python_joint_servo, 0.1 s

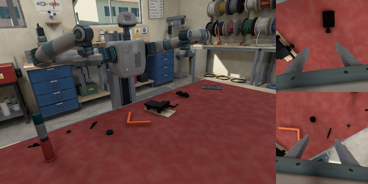R joints 113 74 -92 108 -77 106 -103, 489 -478 236, 0 1 -100, -65 -76 -1, 82. L joints 104 39 -89 116 -79 93 -109, 534 159 191, 6 0 -100, 13 99 1, 86. Torso joints 581. Base. Camera 1245 -705 481, -79 51 -35, 57 82 -7
right.servo_j([1.964, 1.292, -1.601, 1.892, -1.348, 1.858, -1.798])
right.gripper.move(0.082)
left.servo_j([1.813, 0.677, -1.558, 2.028, -1.386, 1.618, -1.911])
left.gripper.move(0.086)
torso.move(0.581)
base.move(0.000, 0.000, 0.000)

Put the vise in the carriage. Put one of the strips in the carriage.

right.servo_j([1.933, 1.390, -1.611, 1.847, -1.422, 1.858, -1.717])
right.gripper.move(0.079)
left.servo_j([1.749, 0.780, -1.583, 2.186, -1.470, 1.570, -1.896])
left.gripper.move(0.083)
torso.move(0.580)
